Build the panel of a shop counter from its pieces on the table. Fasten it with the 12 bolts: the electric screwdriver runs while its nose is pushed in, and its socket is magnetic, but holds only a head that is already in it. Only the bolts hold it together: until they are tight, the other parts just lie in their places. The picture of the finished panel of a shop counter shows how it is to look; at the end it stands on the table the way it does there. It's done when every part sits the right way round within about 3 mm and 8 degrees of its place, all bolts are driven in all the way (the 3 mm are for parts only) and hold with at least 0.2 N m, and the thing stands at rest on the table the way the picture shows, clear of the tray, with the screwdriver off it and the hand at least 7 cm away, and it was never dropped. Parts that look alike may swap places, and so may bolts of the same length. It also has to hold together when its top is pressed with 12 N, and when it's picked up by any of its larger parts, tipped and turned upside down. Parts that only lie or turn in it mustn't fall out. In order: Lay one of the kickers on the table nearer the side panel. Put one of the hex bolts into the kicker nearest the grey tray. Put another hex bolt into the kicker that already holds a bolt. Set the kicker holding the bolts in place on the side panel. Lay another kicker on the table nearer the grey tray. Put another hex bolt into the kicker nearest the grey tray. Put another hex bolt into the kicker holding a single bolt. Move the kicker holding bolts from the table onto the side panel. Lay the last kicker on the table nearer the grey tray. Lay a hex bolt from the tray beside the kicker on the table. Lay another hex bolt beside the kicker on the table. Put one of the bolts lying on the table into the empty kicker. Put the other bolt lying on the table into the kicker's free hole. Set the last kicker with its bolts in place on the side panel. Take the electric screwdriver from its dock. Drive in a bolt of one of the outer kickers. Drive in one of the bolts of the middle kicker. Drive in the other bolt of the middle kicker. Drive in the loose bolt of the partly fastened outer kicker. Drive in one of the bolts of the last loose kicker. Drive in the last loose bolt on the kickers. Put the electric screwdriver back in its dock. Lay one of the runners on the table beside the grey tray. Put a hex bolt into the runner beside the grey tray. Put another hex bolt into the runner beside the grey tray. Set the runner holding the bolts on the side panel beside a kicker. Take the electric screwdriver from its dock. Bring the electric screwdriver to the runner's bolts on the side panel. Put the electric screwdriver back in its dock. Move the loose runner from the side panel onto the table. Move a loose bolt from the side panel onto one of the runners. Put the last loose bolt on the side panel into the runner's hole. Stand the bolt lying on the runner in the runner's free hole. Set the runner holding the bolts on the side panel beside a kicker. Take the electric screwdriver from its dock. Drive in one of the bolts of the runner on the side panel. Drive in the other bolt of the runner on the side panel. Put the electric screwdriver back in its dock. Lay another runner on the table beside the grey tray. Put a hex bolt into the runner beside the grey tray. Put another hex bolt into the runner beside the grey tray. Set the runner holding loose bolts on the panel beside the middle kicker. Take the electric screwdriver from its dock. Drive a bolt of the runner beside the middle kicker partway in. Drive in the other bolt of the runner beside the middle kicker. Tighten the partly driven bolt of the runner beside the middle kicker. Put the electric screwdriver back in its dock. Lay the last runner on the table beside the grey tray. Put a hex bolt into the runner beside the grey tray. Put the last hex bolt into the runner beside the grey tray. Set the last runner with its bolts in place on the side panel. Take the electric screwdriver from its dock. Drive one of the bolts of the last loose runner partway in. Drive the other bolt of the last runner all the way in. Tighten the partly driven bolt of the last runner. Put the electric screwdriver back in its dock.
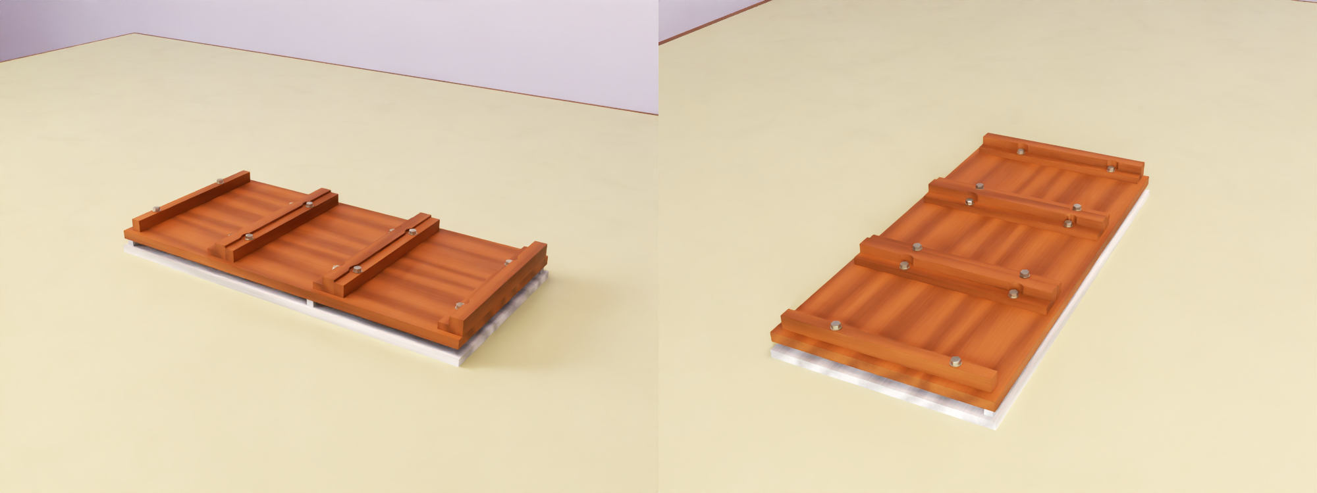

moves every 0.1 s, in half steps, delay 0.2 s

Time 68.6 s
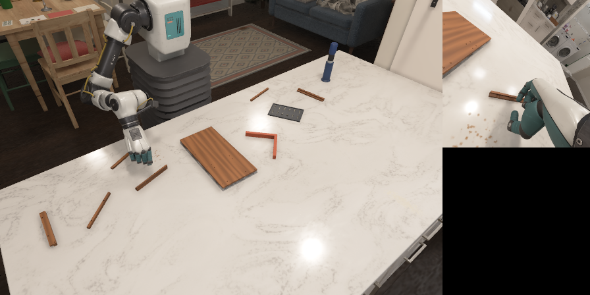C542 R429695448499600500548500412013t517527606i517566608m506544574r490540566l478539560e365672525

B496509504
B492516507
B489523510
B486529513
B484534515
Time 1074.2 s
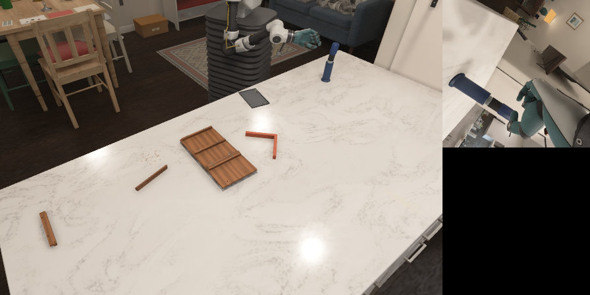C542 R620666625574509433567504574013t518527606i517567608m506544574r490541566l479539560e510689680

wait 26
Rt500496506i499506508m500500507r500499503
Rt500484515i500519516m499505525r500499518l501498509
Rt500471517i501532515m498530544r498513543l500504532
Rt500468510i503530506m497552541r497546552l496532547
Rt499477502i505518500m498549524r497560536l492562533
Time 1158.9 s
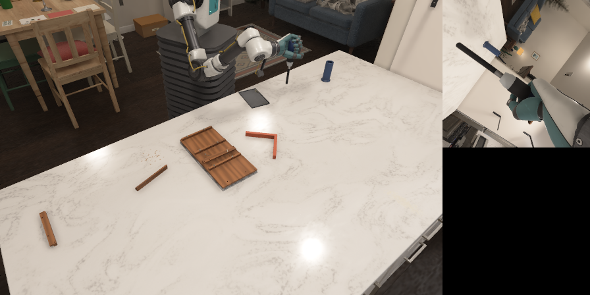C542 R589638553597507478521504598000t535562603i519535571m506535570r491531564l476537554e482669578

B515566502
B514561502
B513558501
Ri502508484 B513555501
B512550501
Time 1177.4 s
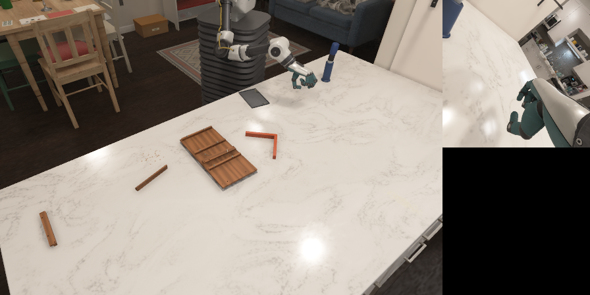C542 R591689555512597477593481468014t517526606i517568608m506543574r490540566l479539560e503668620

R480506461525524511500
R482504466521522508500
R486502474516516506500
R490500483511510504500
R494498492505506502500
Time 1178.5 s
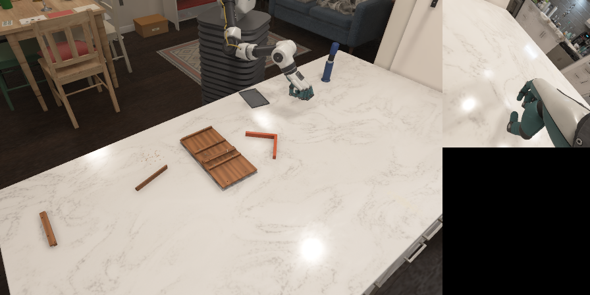C542 R584692544500600500583500445014t517526606i517568608m506543574r490540566l479539560e513662615

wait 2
B502494495
B506483486
B510471477
B513461469
R498500496500500500500 B516452461
B518445456
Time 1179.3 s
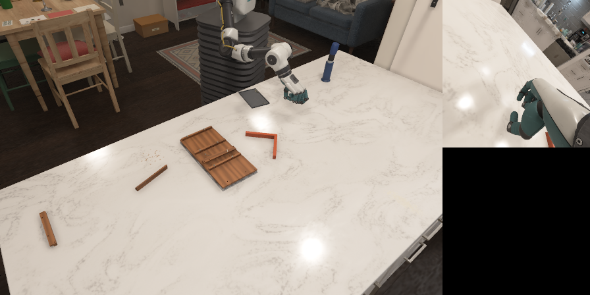C542 R571692529499600500580500440014t517526606i517568608m506543574r490540566l479539560e504662604

B519440452
B519437449
B520435447
B520436448
B518440452
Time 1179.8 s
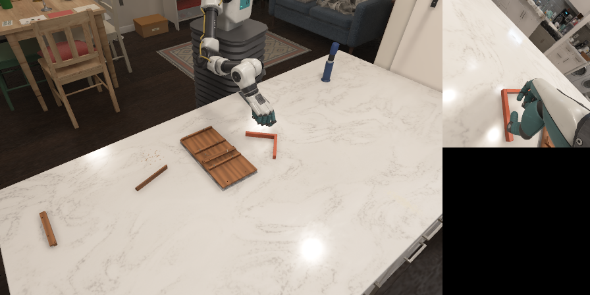C542 R528692491499600500568500427014t517526606i517568608m506543574r490540566l479539560e475662577

B517445456
B515454462
B512463469
B509472477
B506484487
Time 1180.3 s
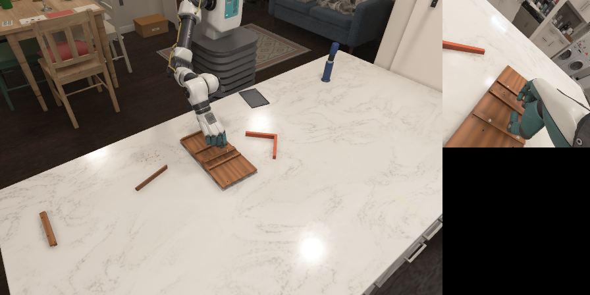C542 R486693465500600500556500417014t517526606i517568608m506543574r490540566l479539560e447662559

hold
hold
hold
hold
hold
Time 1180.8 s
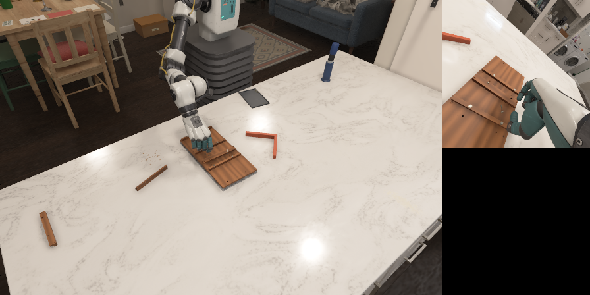C542 R481692462499600500554500416014t517526606i517568608m506543574r490540566l479539560e443662556

hold
hold
hold
hold
hold
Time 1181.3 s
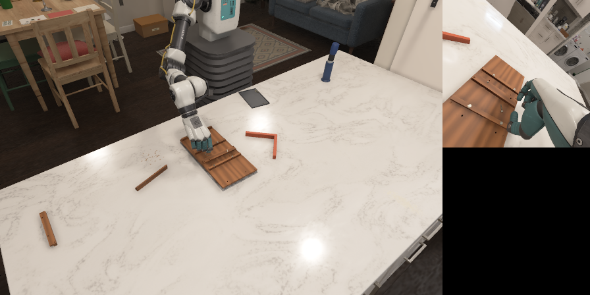C542 R480692462499600500554500416014t517526606i517568608m506543574r490540566l479539560e443662556

hold
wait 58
R504496503
R511500504
R525504506497502499500
R545512506
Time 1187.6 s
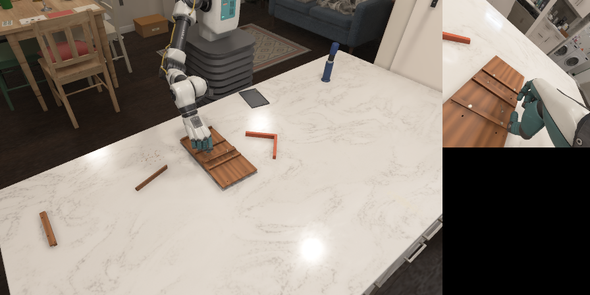C542 R481693462499600500554500416014t517526606i517568608m506543574r490540566l479539560e444662556

R558518506496504497500
R561524507
R553528509497504499500
R536526505497502499500
R520520504
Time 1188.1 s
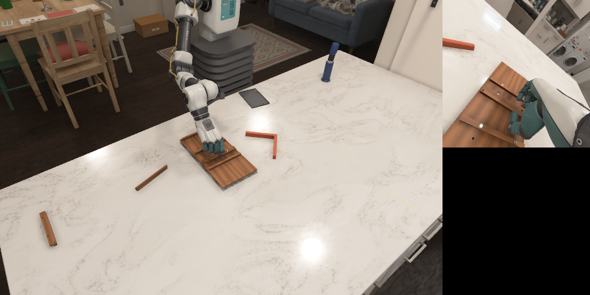C542 R493698463501600498552498415014t517526606i517568608m506543574r490540566l479539560e454667558

R505516502
R502512504
R499506503
hold
hold
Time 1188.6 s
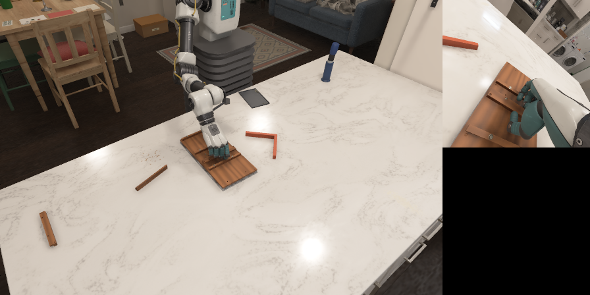C542 R495703463501600497552497414014t517526606i517568608m506543574r490540566l479539560e457668559

Rt500503500i500496500
Rt500505500i500495500
Ri500495500
Ri501495500
Ri500495500
Rt500502500i500495500
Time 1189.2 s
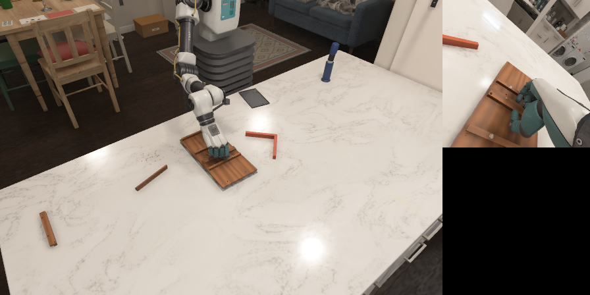C542 R495703463501600497552497414008t517530606i518563608m506543574r490540566l479539560e457668559

Rt500499499i500499499
Rt501501499i501497498m500500498r500501498l500500498
Rt501502498m500500497r500500497l501500497
Rt501504499i501496499m500500497r500500497
R502498504m500500497r500500497l501501497
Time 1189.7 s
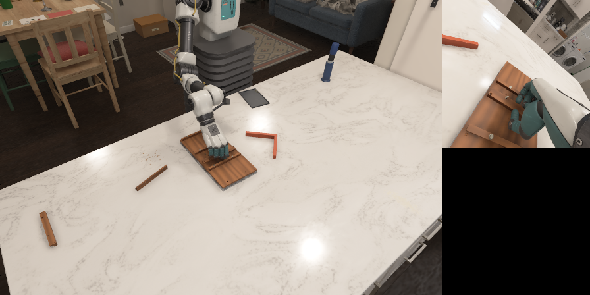C542 R495703463501600497552497414006t518531606i518560608m506543573r490540564l479539558e457668559

Rt500503499m500500497r500500497
Ri500495498m500500497r500500497l500500498
Rm500500497r500500497l500500498
Rm500500497l500500498
Rm500500497r500501498l500501498
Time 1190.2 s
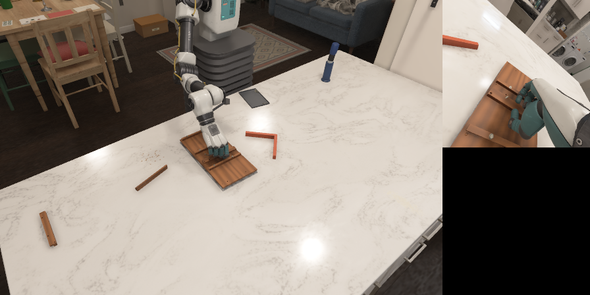C542 R495703463501600497552497414005t517532607i518560608m506543567r490540559l479540554e457668559

Rm500501498
Rr499501499l500501499
Rm500501499r499501499
Rr499502499
hold
Rr500501500
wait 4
R499498503
hold
R501496502
R501494502
R501490502
R501486502
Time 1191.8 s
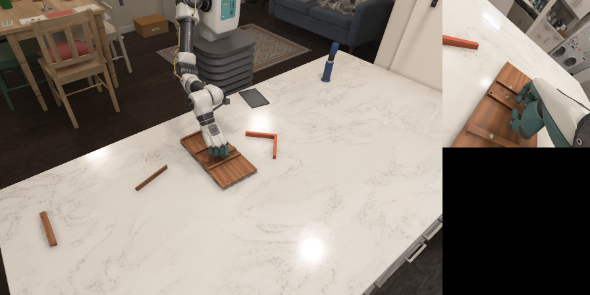C542 R495703463501600497552497415006t518532607i518560608m506545564r490543557l478541552e457668559

R501482502
R502480504
R502476504
R503474501
R501474502
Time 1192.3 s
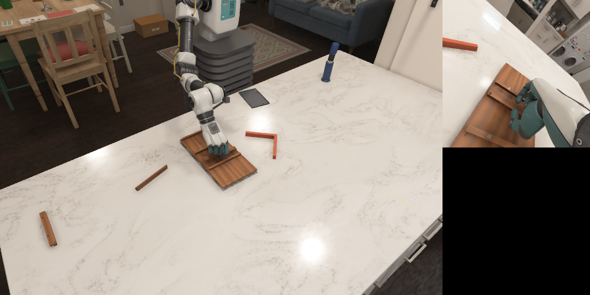C542 R496700463501600497552497414006t518531607i518560608m506545564r490543557l478541552e456668559

R501476502
R499480503
R501486502t499503498
hold
hold
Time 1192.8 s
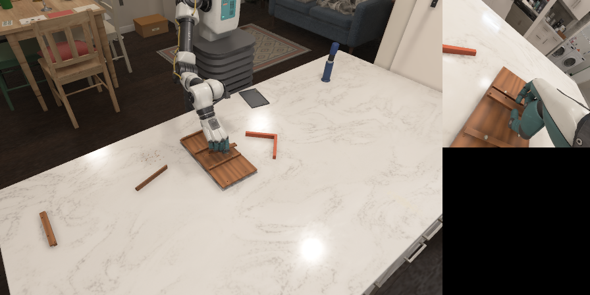C542 R496695463501600497552497414006t518531607i518560608m506545564r490543557l478541552e456666558

R499496503
hold
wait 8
Ri501495497
hold
hold
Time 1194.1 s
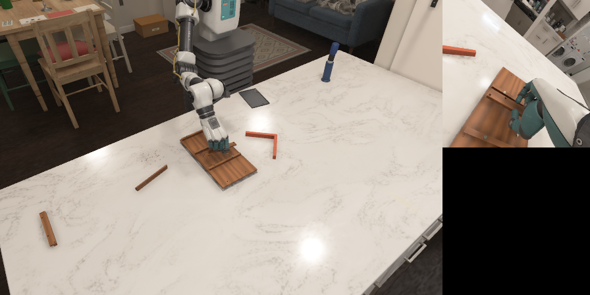C542 R496695463501600497552497414006t517532607i518560609m506545564r490543557l478541552e456666558

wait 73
Ri501496498
hold
hold
hold
hold
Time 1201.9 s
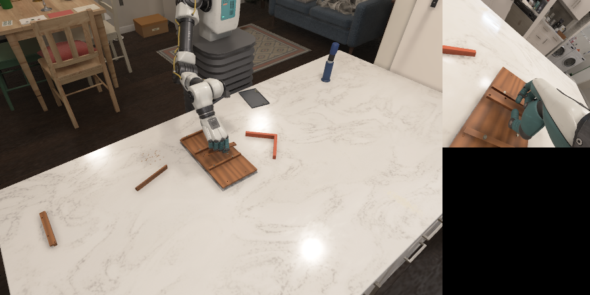C542 R496695463501600497552497414006t517532607i518560608m506545564r490543557l478541552e456666558

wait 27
R499494503
R499490503t500503498
R496484502500502500500
R495478503500504500500
R487476501500510500500
R478478501501516497500
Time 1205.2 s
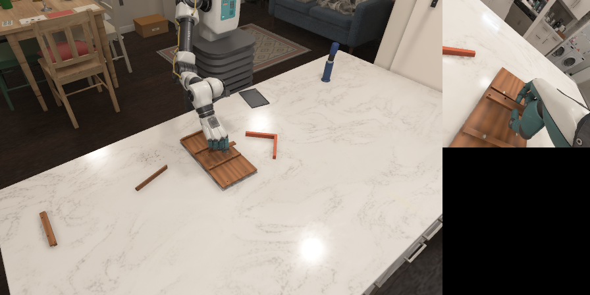C542 R495693463501600497551497414006t517532607i518560608m506545564r490543557l478541552e456666557

R468484502501526497500
R458490500503532496500
R453494500503536496500
R450498501503538496500
R451500503501538497500
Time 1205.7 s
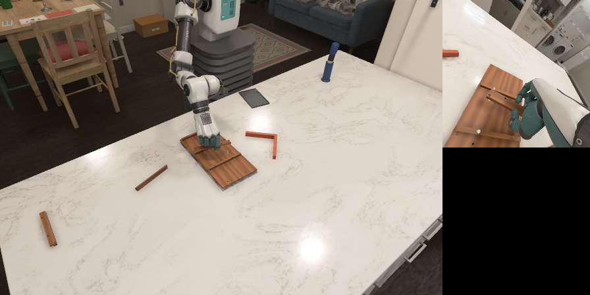C542 R486691462504600499528498404006t517532607i518561608m506545564r490543557l478541552e451666558

R450498501501540497500
R450498501501540497500
R449496499502538499500
R446496498500538500500
R445496499500538500500
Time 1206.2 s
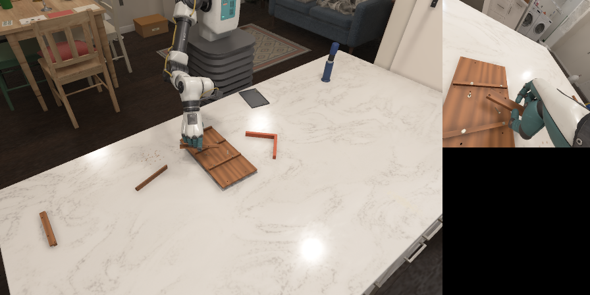C542 R474691462505600498498499400006t517532607i518561608m506545564r490543557l478541552e445667560

R443500500500538500500
R440498499501538502500
R440498499501540502500
R440496499501540502500
R438498500498540501500
